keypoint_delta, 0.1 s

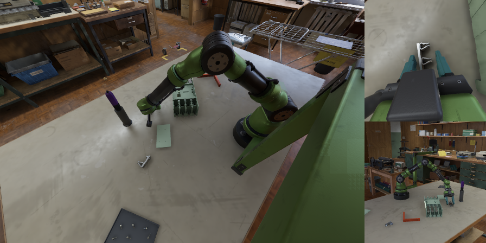R -169 515 480, -12 72 68, 98 0 18, 52. Camera 536, 0 81 58, 100 0 0

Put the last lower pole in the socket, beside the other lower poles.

R501502500499500499499501500
